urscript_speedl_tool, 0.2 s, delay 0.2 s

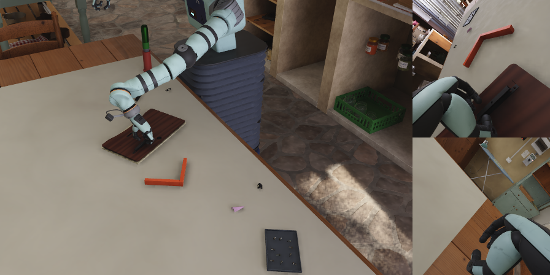R -495 724 2005, 0 100 1, -88 1 -48, 7, tips 15 25 91, 15 54 92, 5 36 62. L -235 977 1293, -4 100 7, -89 -7 45, 13, tips 14 -21 90, 14 -58 92, 6 -36 62. Base. Camera 1003, 0 59 80, 100 0 0

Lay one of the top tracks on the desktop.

speedl(in_tool([0.000, 0.000, 0.000, 0.00, 0.00, 0.00]), a=5) # right
rq_move(232) # right
set_thumb([0.000, 0.000, 0.000]) # right
set_index([0.000, 0.000, 0.000]) # right
set_middle([0.000, 0.000, 0.000]) # right
speedl(in_tool([-0.001, 0.002, -0.051, 0.00, 0.00, 0.00]), a=5) # left
rq_move(213) # left
set_thumb([0.000, 0.000, 0.000]) # left
set_index([0.000, 0.000, 0.000]) # left
set_middle([0.000, 0.000, 0.000]) # left
set_base([0.000, 0.000, 0.00])
